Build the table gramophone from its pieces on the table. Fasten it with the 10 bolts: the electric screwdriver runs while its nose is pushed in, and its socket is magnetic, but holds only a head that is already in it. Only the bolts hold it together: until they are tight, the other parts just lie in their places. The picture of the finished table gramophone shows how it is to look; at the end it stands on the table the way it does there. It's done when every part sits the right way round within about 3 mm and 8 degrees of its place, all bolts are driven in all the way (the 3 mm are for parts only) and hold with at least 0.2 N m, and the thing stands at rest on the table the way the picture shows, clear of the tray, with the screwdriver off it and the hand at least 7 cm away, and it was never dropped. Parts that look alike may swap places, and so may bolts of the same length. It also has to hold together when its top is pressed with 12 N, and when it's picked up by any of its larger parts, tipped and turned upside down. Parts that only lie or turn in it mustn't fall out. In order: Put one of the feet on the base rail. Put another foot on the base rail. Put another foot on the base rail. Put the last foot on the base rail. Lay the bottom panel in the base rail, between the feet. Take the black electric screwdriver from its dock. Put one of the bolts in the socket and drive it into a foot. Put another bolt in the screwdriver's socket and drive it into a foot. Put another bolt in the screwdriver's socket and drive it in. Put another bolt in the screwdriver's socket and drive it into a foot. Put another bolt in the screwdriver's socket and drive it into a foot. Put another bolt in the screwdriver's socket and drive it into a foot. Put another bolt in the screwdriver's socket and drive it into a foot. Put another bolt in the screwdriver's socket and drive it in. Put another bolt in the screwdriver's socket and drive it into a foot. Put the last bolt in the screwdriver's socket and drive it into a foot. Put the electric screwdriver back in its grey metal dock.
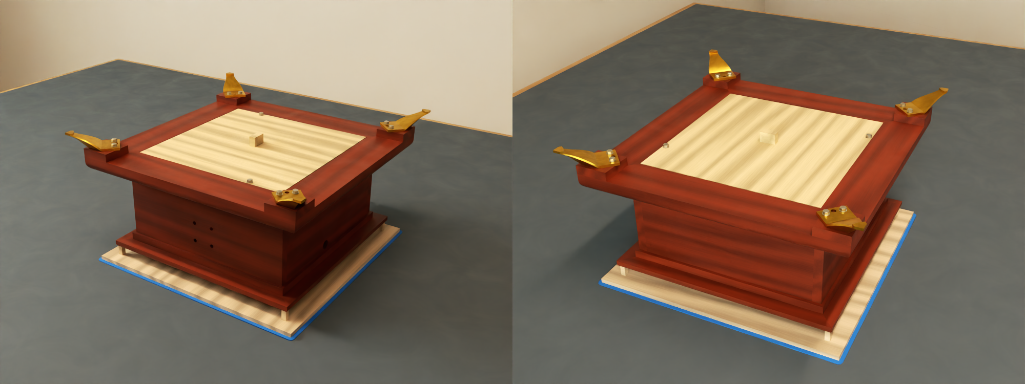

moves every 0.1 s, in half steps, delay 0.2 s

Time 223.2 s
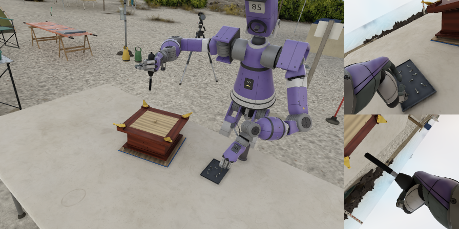C530 R471586509406505466534507406000t516536623i518544623m506543574r490539572e516581621 L580686459487598512562499578003t518466607i518440607m507457574r490460566e675639494

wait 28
L499500502t500499500i500501501
L490506501500502500500t500498499i500501500
L480514502500504500500t500496498i500504498m500500498r500500498
L475520500500504500500t501493497i501506497m500500497r500500497
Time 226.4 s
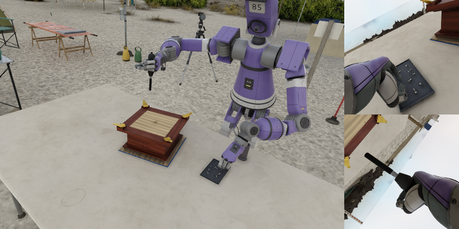C530 R471586509406505466534507406000t516536623i518544623m506543574r490539572e516581621 L580686459487598512562499579003t518466607i518440608m507457574r490460566e674639495

L477522501500504500500t501494497m500500497r500500497
L484520500500504500500t500503502i500498502m500500502r500500502
L493518500m500500502
L497510501m500500502
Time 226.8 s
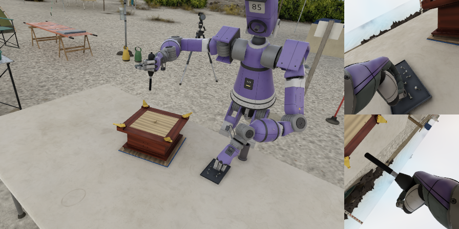C530 R471586509406505466534507406000t516536623i518544623m506543574r490539572e516581621 L575690459487598513564498577000t518460604i519445605m507457571r490460563e669640495

Lm499500501
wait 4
L500502500
hold
L500502500
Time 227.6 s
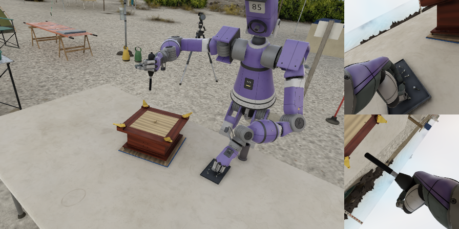C530 R471586509406505466534507406000t516536623i518544623m506543574r490539572e516581621 L574693459487598513565498576001t518465607i519442608m506457574r490460566e668640495

L500502500
L500504500
hold
hold
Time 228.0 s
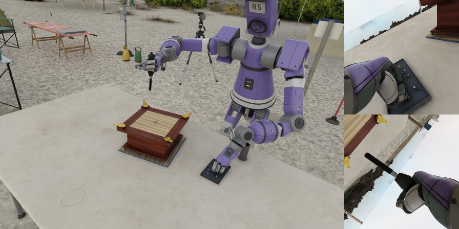C530 R471586509406505466534507406000t516536623i518544623m506543574r490539572e516581621 L574693459487598513565498576001t518465607i519442608m506457574r490460566e668640495

Lt500495500i500505500
hold
Li500505500
Lt500497500i501504500
Lt499497500i500503500
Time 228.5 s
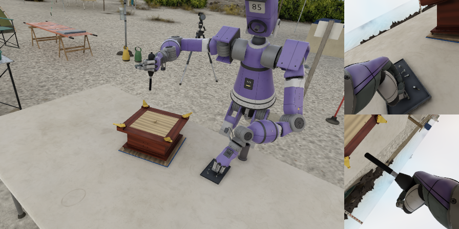C530 R471586509406505466534507406000t516536623i518544623m506543574r490539572e516581621 L574693459487598513565498576000t518461606i519446608m506457574r490460566e668640495

Lt500501499i500501499
L502504501t500500498i500502498m500499498r500500498
Lm501500497r500500497
Lt500498499r500500497
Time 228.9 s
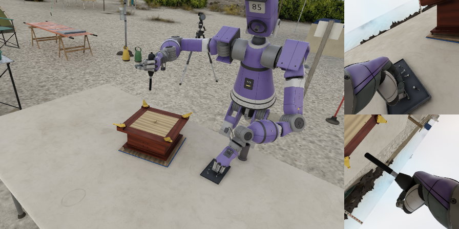C530 R471586509406505466534507406000t516536623i518544623m506543574r490539572e516581622 L574693459487598513565498576000t518460606i519447608m506457574r490460566e668640495

Li500502500m500500497r500500497e490516529
Lr500499498
Lt500498500
Lm500500499r500499499
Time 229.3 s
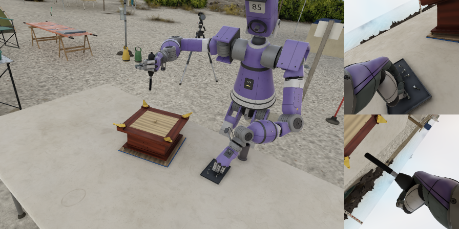C530 R471586509406505466534507406000t516536623i518544623m506543574r490539572e516581621 L574693459487598513565499576000t518461605i519448607m507457570r490460562e667641498

hold
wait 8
R501500498 L500502500
R512506491500500496500 L500496500
R527514481500498491500 L500488500
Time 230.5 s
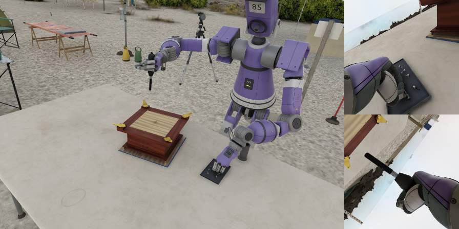C530 R471586509406505466534507406000t516536623i518544623m506543574r490539572e516581621 L574693459487598513565499576000t518461606i519448608m506456568r490458561e667642499

R546524464499496486500 L502476501502498504500
R562532452498494480500 L506468501508496509500
R572538447499492478500 L515474502514494515500
R578540441499492477500 L521480500520492521500t501498499
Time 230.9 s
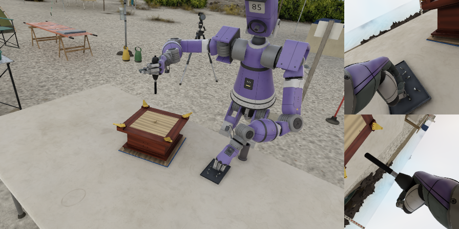C530 R478591503407512464537504407000t516536623i518544623m506543574r490539572e515583618 L574690460485598514564499577000t518461606i519448608m506456568r490458561e667642499

R577540442499492477500e493530443 L520484502525490526500
R574540443498492476500 L521486503528488528500
R575540441497492477500 L523486504528488528500
R577542442499492478500 L524488502528488528500t500498499
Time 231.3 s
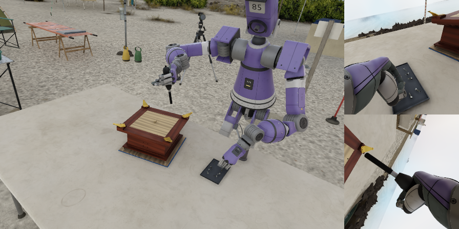C530 R495600491413526459542496409000t516536623i518544623m506543574r490539572e513590607 L578685461468591527559496580000t518461606i519448608m506456568r490458561e675642499

R577540442499492477500e508532438 L523488504527488529500
R573540440498492476500 L522488506527488529500
R573540440497492477500 L523488504528490528500i500502498
R578544441499492478500t504532485i507471480m500500497 L524490507528490528500
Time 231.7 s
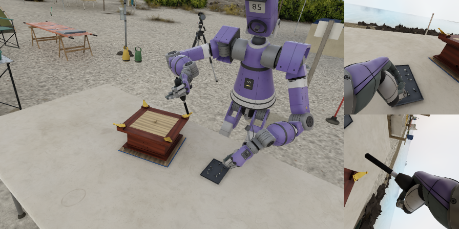C530 R511610478421540453546487412000t516536623i518544623m506543574r490539572e515598593 L582681462447574541553491584000t518461606i519448608m506456568r490458561e683641502

R580542437499492477500e524536433 L522488506526490527500
R576542435499492477500 L520488505525490526500
R572538438497492477500t510531485i506474482m500500497 L516490504522490522500
R573540440498490476500t511519491i503488492m500500497 L513494505518492517500
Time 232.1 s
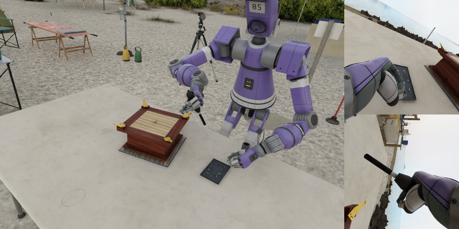C530 R528620464431551449548478415000t509541621i519538620m506542574r490539571e520607579 L586678463431553549549484586000t518461606i519448608m506456568r490458561e690640505

R567536444499492478500i502489493 L509496505511494513500
R565538447498492480500t511517492i503488491e538524453 L505498503508496509500
R550530462497494485500i503485489m500500497 L503500502
R532518477499496490500t512517491r500501495 L502500501
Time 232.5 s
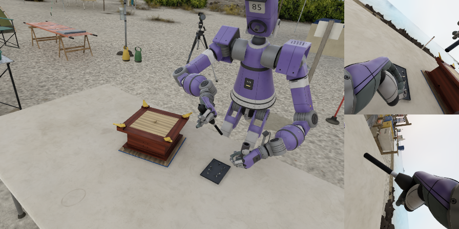C530 R544629450443560444548469418000t510550618i520534619m506542573r490539571e528615566 L589676464422538550546480587000t518460606i519448608m506456568r490458561e693641509

R516510488500498493500i503488491
Rt512518491
Ri503488492
Rt513518491i502489493
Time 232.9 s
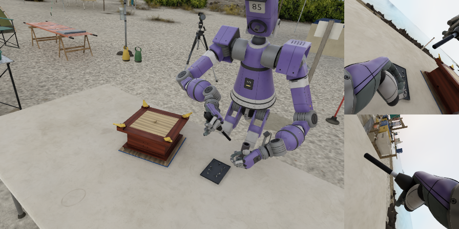C530 R550633446449563442548465419000t511550618i520532617m506542573r490538571e533618561 L589676464422537550546480586000t518460606i519448608m506456568r490458561e693641510

hold
Ri503486490
Rt514518490i503485489
Ri503486490
Rt515519490i503488492
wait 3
Rt516519490
Rt516519489
hold
hold
Rt517519489
hold
hold
Ri502488492 L503490495
L504474489
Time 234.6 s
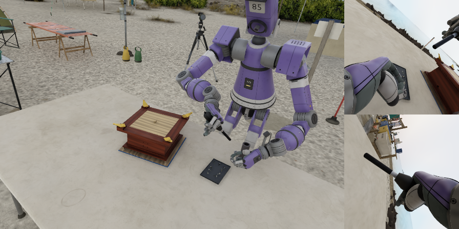C530 R550633446449563442548465420000t511550618i520533618m506541573r490538571e533618561 L589676464422537550546480586000t518460606i519448608m506456568r490458561e693641510

L507452476
Ri503487491 L510432467
L505428466
L496436475
